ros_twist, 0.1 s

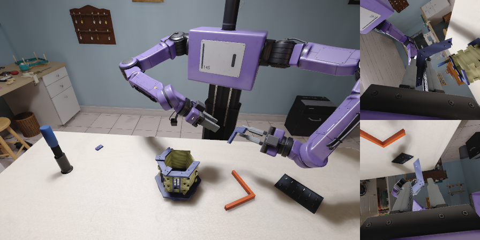R 397 76 236, -37 75 -55, -89 -45 -1, 33. L 377 188 229, -13 -99 1, 65 -10 -76, 19. Base. Camera 942 199 620, -74 -37 -56, -45 89 1

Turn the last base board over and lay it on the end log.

right_twist: {linear: {x: 0.000, y: 0.000, z: 0.000}, angular: {x: 0.00, y: 0.00, z: 0.00}}
right_gripper: {position: 0.033}
left_twist: {linear: {x: 0.024, y: -0.063, z: 0.036}, angular: {x: -0.49, y: 0.01, z: 0.22}}
left_gripper: {position: 0.000}
cmd_vel: {linear: {x: 0.000, y: 0.000}, angular: {z: 0.00}}
